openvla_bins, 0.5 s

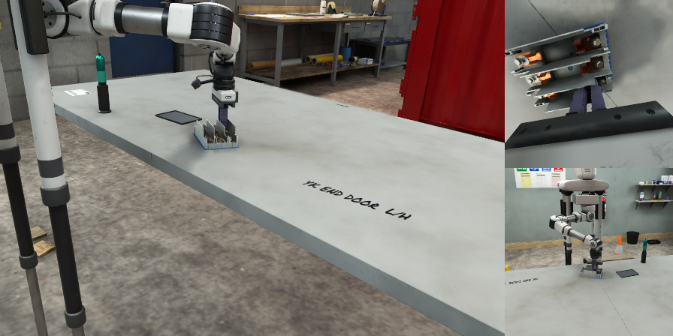R -96 -137 1410, -5 92 40, -33 -39 86, 9. Base. Camera 1210, 4 -92 -38

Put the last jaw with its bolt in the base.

128 128 128 128 128 128 56 128 128 128
